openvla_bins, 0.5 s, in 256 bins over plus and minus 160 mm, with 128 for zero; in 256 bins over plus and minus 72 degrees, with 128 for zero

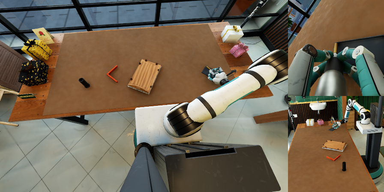R 608 -212 931, -7 -66 74, -15 75 65, 20, tips 0 -22 144, 17 -7 141, 10 12 140, -10 13 141, -19 -7 143. Base. Camera 837, 0 -38 -92

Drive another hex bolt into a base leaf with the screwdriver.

128 127 125 128 128 128 8 128 128 128 128 128 128 128 128 128 128 128 128 128 128 128 128 128 128
